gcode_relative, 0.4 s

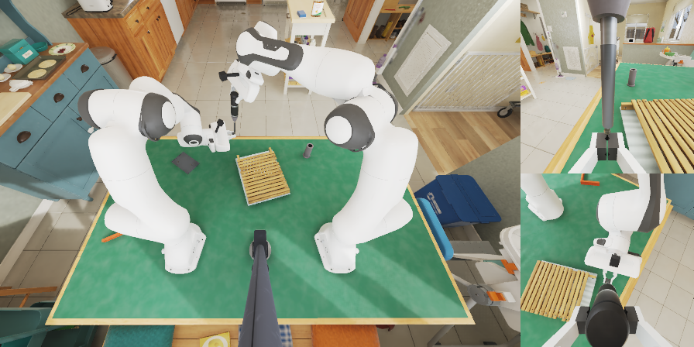R 598 113 1151, -26 51 -82, 87 50 3, 36. L 588 152 917, 25 -96 -13, -97 -26 0, 2. Head 0 60. Camera -93 0 1656, 50 0 -87, 0 -100 0

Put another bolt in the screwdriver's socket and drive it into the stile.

T1 G91 G1 X-0.1 Y2.3 Z-8.3 A0.0 B0.0 C0.0 S26.3
T2 G91 G1 X0.0 Y0.0 Z0.0 A0.0 B0.0 C0.0 S0.1
